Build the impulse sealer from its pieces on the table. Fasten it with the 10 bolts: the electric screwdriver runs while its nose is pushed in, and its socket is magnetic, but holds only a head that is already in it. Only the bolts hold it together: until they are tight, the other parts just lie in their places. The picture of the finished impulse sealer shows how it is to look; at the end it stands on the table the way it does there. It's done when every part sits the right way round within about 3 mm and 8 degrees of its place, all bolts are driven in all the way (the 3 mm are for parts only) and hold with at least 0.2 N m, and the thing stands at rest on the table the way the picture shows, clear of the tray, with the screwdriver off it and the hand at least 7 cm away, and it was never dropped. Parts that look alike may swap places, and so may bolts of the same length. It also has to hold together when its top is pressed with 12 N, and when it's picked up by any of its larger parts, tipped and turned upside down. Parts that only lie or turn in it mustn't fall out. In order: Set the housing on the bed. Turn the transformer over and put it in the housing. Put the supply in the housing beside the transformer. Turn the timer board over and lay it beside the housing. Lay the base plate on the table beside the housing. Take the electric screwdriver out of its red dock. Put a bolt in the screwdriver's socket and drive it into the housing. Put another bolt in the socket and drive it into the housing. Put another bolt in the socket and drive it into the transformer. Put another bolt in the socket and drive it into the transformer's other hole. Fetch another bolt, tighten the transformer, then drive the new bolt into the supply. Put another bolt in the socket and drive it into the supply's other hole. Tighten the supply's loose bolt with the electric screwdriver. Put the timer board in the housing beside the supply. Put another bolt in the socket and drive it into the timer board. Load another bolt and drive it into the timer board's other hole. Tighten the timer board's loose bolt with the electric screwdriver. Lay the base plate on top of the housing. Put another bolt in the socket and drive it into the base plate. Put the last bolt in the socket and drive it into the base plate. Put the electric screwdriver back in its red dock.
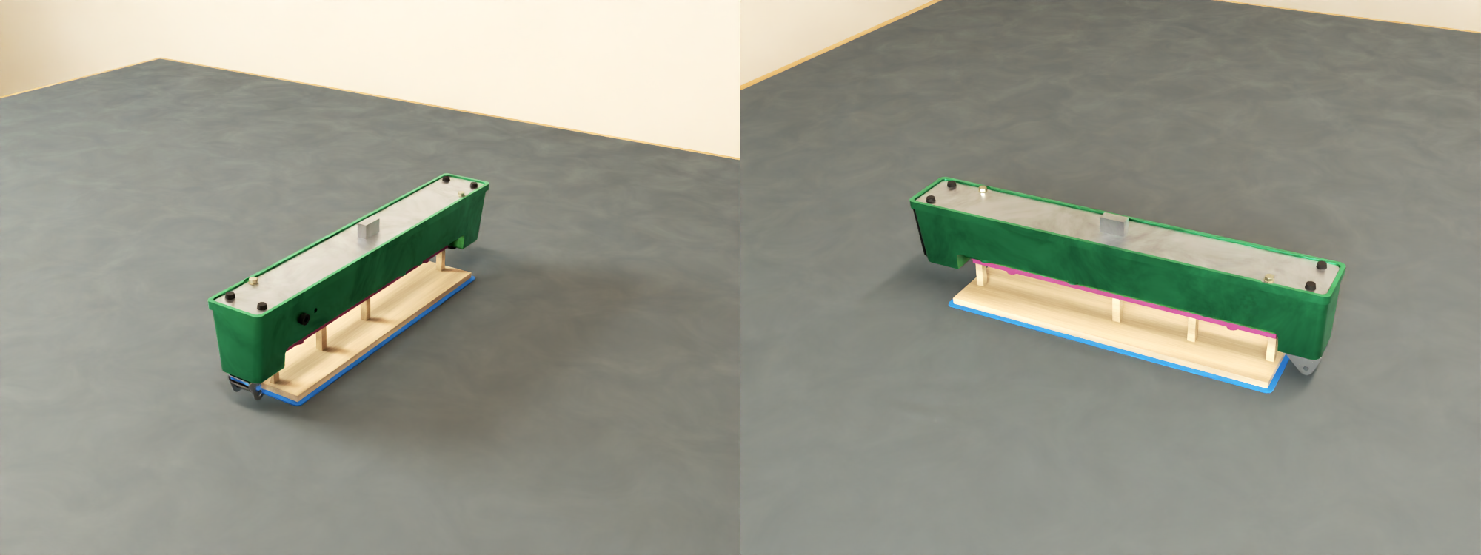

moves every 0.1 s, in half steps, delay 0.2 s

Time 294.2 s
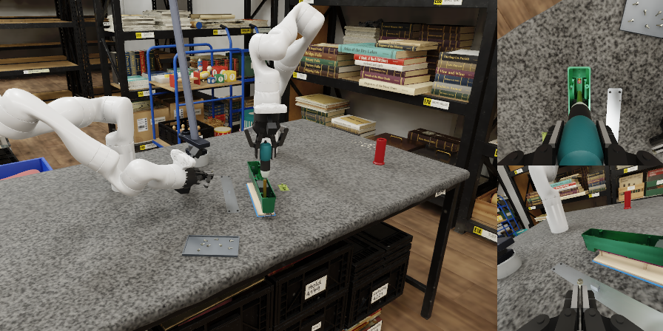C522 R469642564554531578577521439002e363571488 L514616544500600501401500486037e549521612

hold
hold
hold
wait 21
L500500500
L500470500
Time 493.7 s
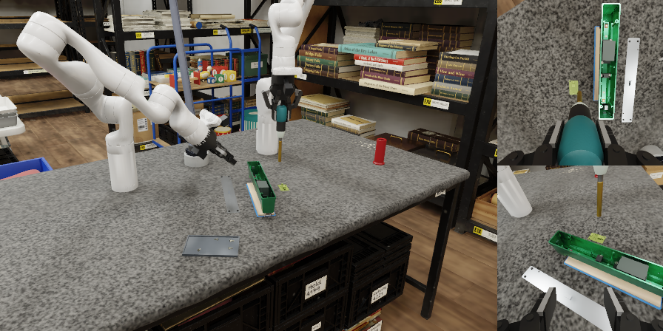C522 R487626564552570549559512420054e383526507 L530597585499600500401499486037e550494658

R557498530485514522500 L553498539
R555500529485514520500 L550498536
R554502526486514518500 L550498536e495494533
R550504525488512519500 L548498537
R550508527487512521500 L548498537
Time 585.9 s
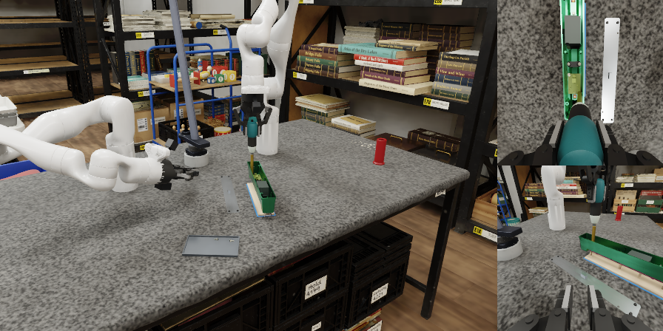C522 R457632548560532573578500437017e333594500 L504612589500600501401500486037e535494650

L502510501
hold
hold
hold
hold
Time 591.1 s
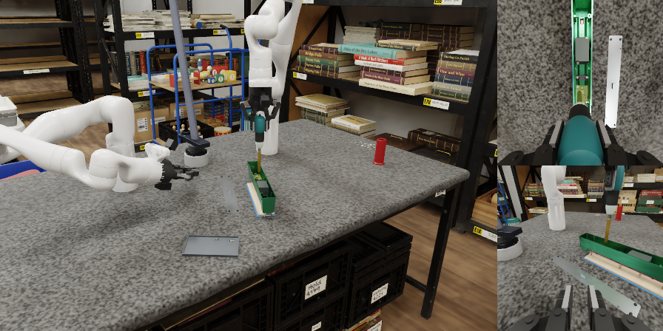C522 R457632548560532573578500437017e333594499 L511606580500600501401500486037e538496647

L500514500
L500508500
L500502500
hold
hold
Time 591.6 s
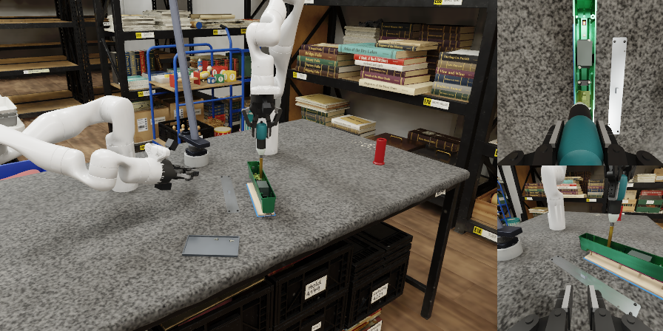C522 R457632548560532573578500437017e333594499 L512611579500600500401500486037e539497644

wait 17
L500500500
L500504500500502500500
L500504500500526500500e525508491
L499502502500556500500e554518483
L501502503500574500500e574528476
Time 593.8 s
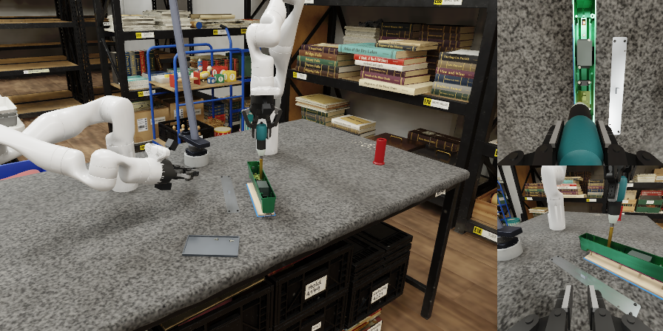C522 R457632548560532573578500437017e333594500 L512611579500600500401500489037e539497644

L501502503502578501500e582538469
L499502502502578501500e588550460
L499502502502580501500e592562453
L501500503502580501500e588572449
L502498501502528501500e532528481
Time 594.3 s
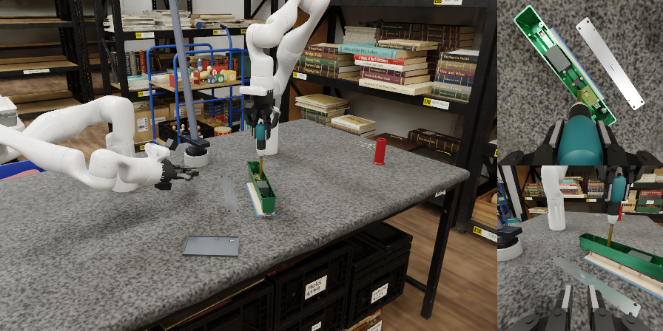C522 R457632548560532573578500437017e333594500 L512611579500600500416500554037e557505638

L501498498502460501500e459466522
L499498497501424498500e416436541
L498498499501418498500e407440542
L500498500500420500500e411450539
L500498500498420499500e416460533
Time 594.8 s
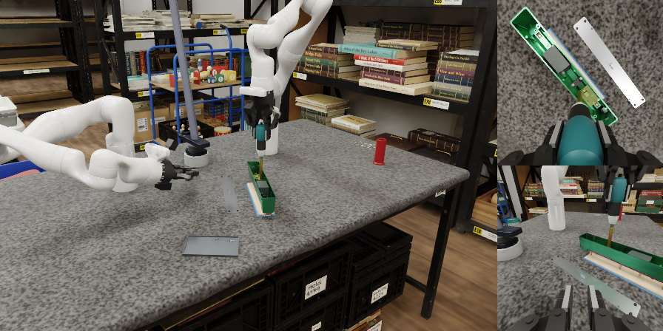C522 R457632548560532573578500437017e333594499 L512612579500600501411499545037e559507636

L500498500499422497500e422470527
L500498500498446499500
L500498500500478500500e475492507
hold
hold
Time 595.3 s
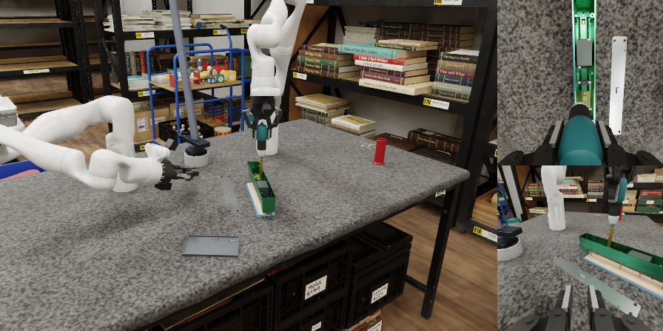C522 R457632548560532574578500437017e333594499 L513612579499600500401499486037e540498644

hold
hold
hold
hold
hold
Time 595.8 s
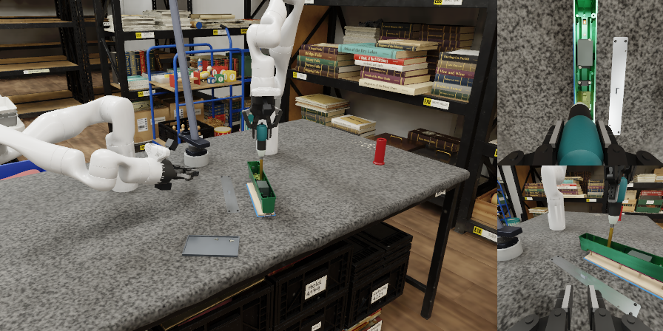C522 R457632548560532573578500437017e333594499 L512612578500600500401500486037e539497644

L500502500
L500504500
L500508500
L500510500
hold
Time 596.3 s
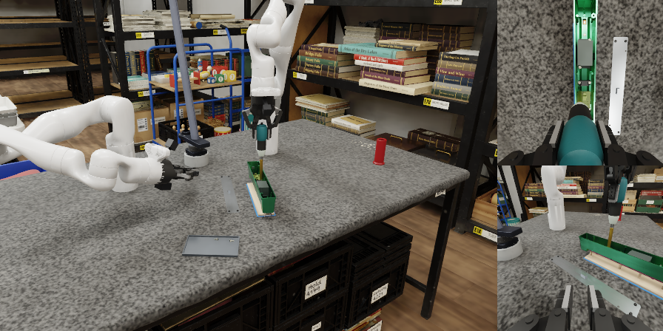C522 R457632548560532573578500437017e333594499 L512612578500600501401500486037e539497644

L500508500
hold
L500510500
hold
hold
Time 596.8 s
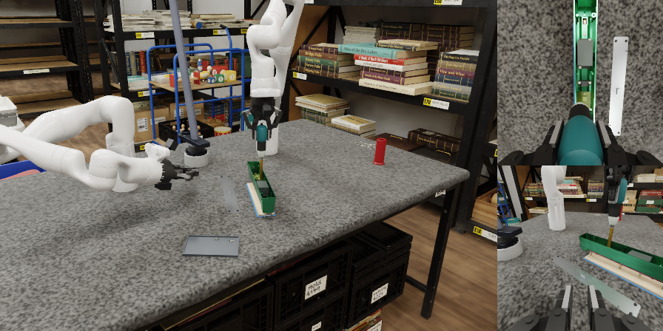C522 R457632548560532573578500437017e333594500 L512612578500600501401500486037e539498643

hold
L501510503
hold
L500510500
L500510500
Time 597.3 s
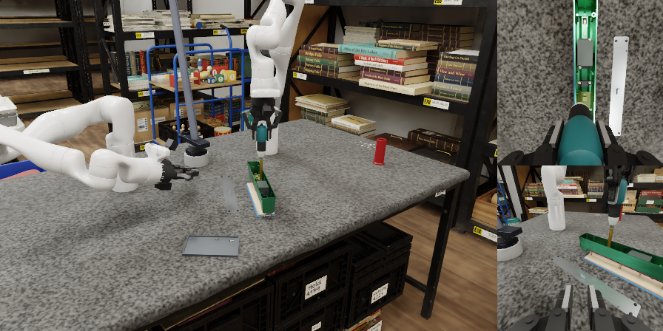C522 R457632548560532573578500437017e333594499 L512613578500600501401500486037e539498643

hold
L499510502
hold
L500510500
hold
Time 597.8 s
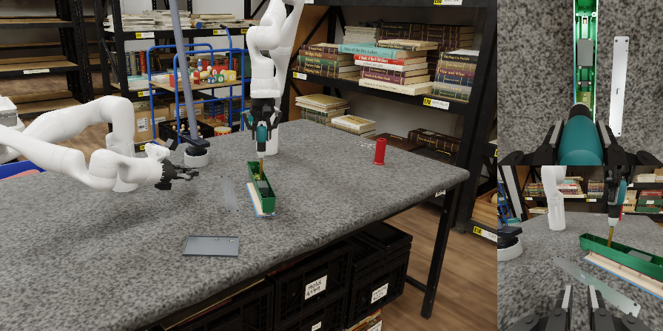C522 R457632548560532573578500437017e333594500 L512613578500600501401500486037e539498643

hold
hold
hold
hold
hold
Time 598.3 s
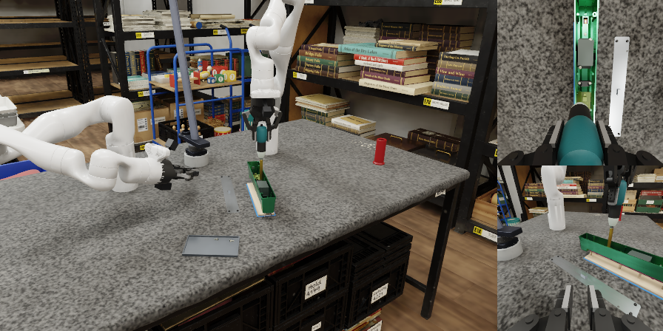C522 R457632548560532573578500437017e333594499 L512613578500600501401500485037e539498643

hold
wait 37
R501500503 L501496503
R503502508495496502500 L501462503
R508506516485492505504 L499436502
R518508529474486507500 L499428497
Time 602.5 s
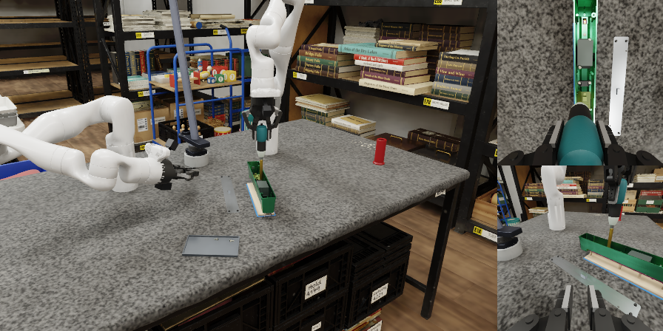C522 R458632548560532574578500437017e333594499 L512612578500600501401500486037e539497643

R525512540466480510500 L510444497
R529514551459476511500 L532458496
R530516553453474513500e626366478 L556468490
R532516554452472513500 L576486488
R535516553452472513500 L583496486
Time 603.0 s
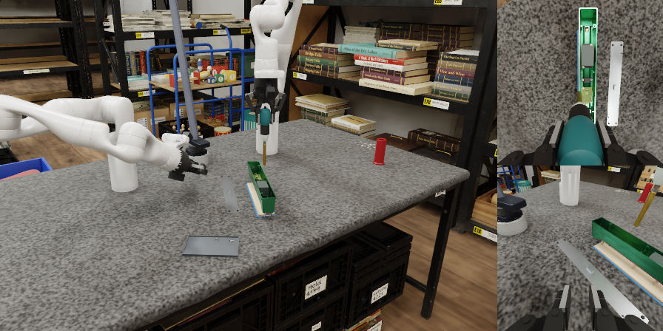C522 R464635558544557569588491453021e350574492 L516597578500600501401500486037e538495649

R535516553452474513500 L576500488
R533514552452474513504 L558498491
R532512550454474512500 L536498495
R532510548454476512500e657400598 L523498496
R531510545457476511500e645434596
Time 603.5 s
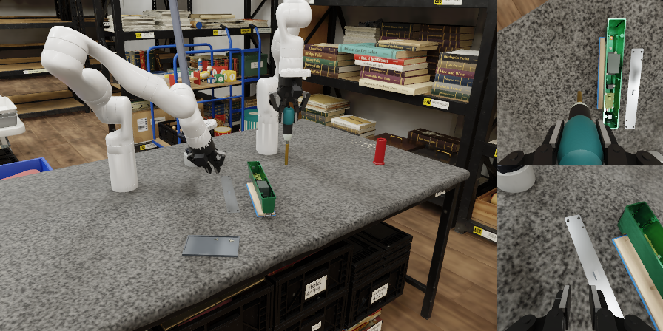C522 R473640573519587545598488482026e393536499 L535597575499600501401499486037e544496650

R529512544459478509500e636460590
R528512542459478509500e628474593 L498498499
R526510541462480508500
R521506532469484507503
R513504521479490504500
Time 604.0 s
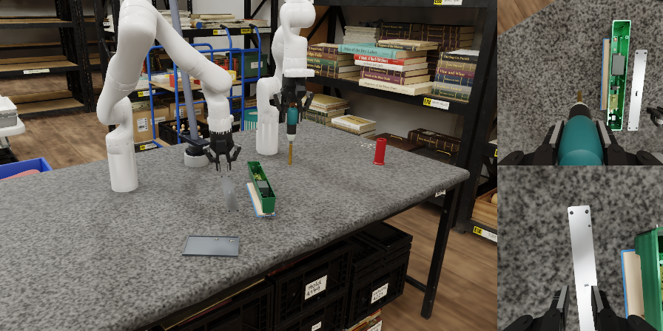C522 R481643584504599512600495506025e431520523 L537596575500600501401500486037e545496650

R507502509490494503500
R500500504497498501496
hold
hold
R500502500
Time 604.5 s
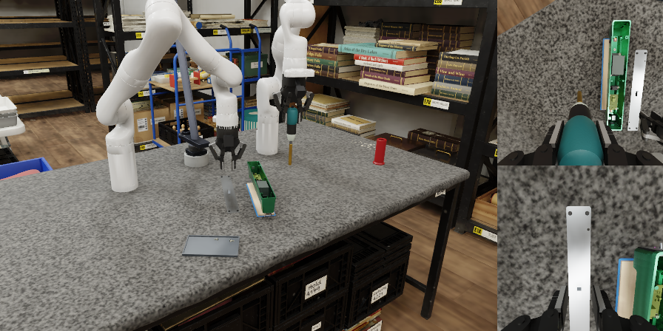C522 R483643589501600500599499513028e445518537 L537596575500600501401500486037e545496650

hold
hold
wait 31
R500502496
R501506487
R502514473
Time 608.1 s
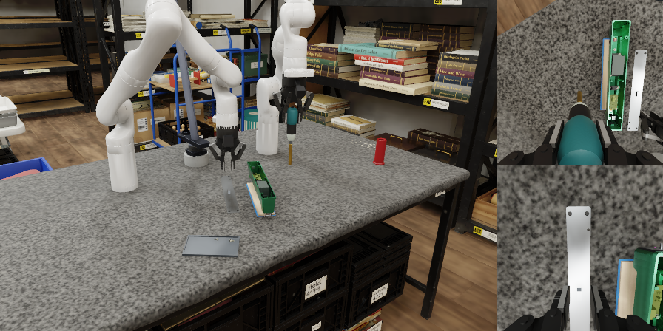C522 R483644589501600500599499513024e445518537 L537596575500600501401500486037e545496650

R505522461500498500500
R507528457
R504532463
R503536476
R501538487
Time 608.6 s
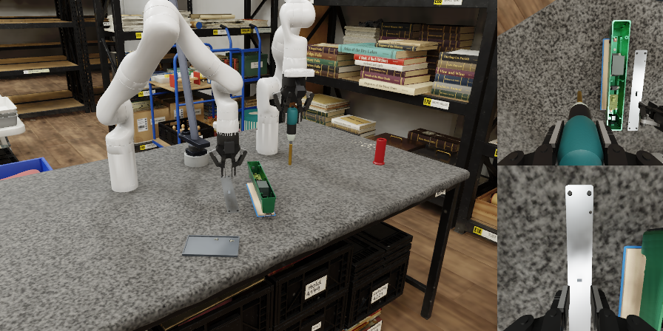C522 R484648581500600500599500514024e444521532 L537596575500600501401500486037e545496650

R500536496
R499530497
R499522502500500500500
R499514502
R502506501
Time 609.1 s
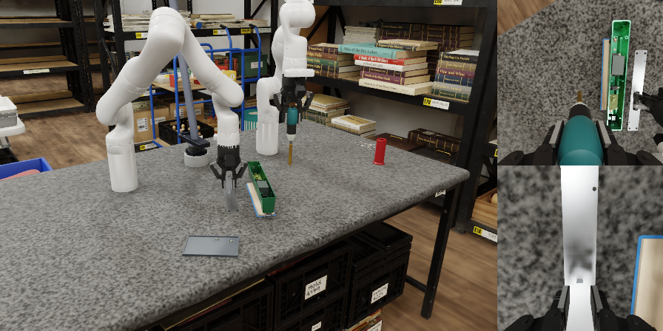C522 R485657577500600500599500514024e448526530 L537596575500600501401500486037e545496650

hold
hold
R500500500500500500476
hold
hold
hold
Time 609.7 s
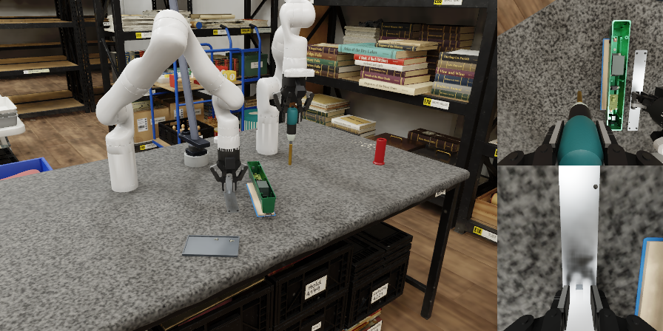C522 R485659578500600500599500514024e450528530 L537596575500600501401500486037e545496650

hold
hold
hold
hold
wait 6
R500498500
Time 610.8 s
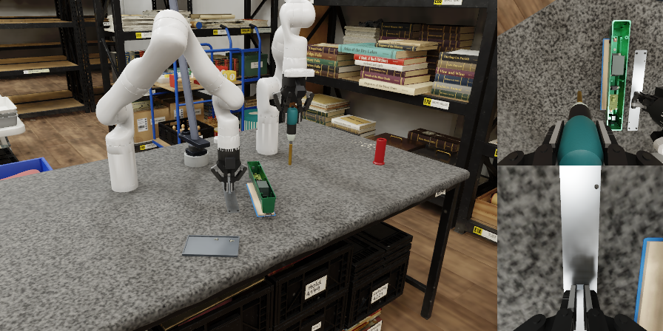C522 R485659578500600500599500514007e450528530 L537596575500600501401500486037e545496650

R500490500
R500478500
R501464498
R503454493
R514448486e468484489
R528446475
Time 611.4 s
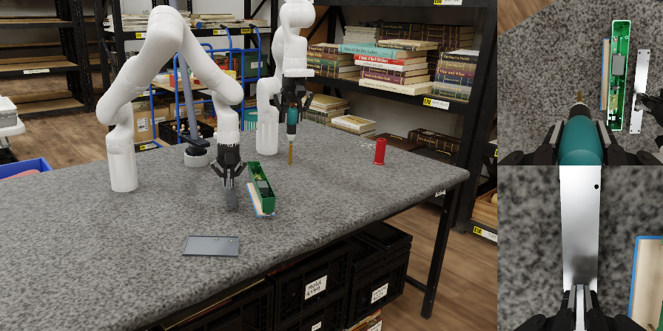C522 R485654577500600500599500514007e447525530 L537596575500600501401500486037e545496650

R541448463
R547454454498500499500
R546462456
R538472464
R526482474
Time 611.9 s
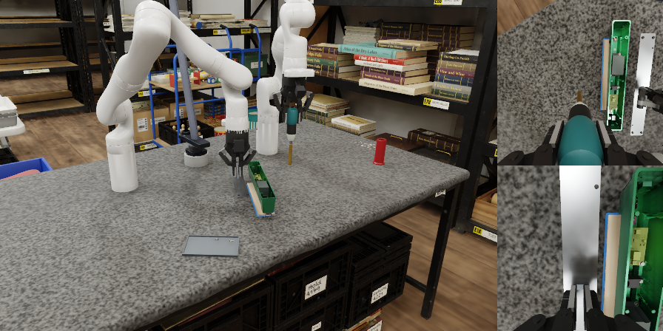C522 R494640569501600500599499514007e439522527 L537596575500600501401500486037e545496650

R512490486
R507496494
hold
hold
hold
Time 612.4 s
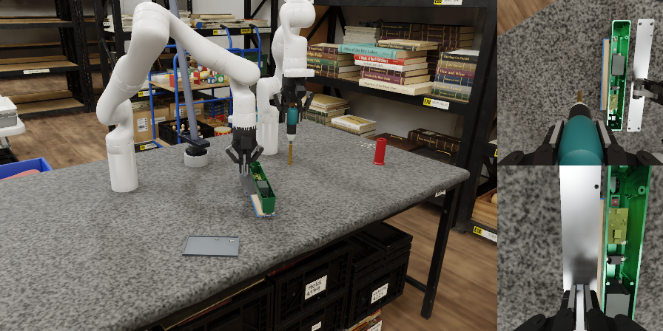C522 R498637564501600499599499514007e439523526 L537596575500600501401500486037e545496650

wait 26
R504500502
R512500503501500503500
R524500505502500505500
R534500507504500506500
R541500510504500506500e540532501
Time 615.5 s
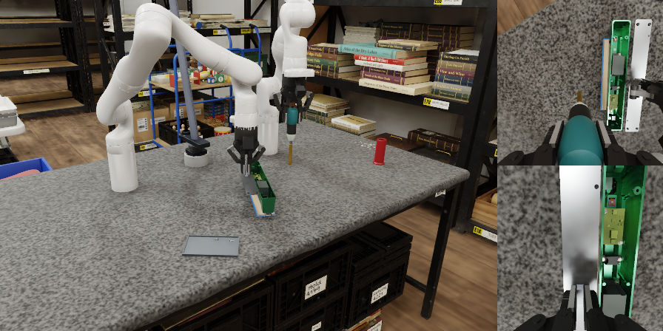C522 R500637564500600500599500514007e440524526 L537596575500600501401500486037e545496650

R532500507
hold
hold
R500500500
hold
